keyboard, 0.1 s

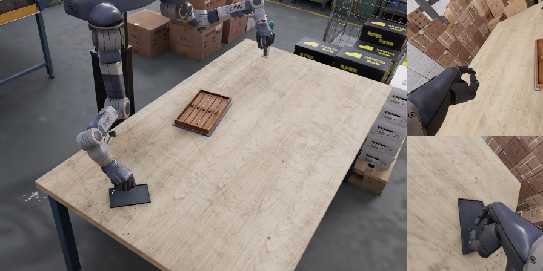R -232 1089 1025, -5 100 2, 94 5 -35, 4, tips 17 33 107, 18 61 108, 7 44 75, -10 40 66, -21 39 60. L 354 863 1792, 8 97 -23, -29 24 92, 0, tips 33 -78 94, 29 -110 121, 6 -41 64, -10 -38 58, -22 -38 55. Base. Camera 1115, 4 62 78, 100 -7 0

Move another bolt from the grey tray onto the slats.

R> f6 q1 x1
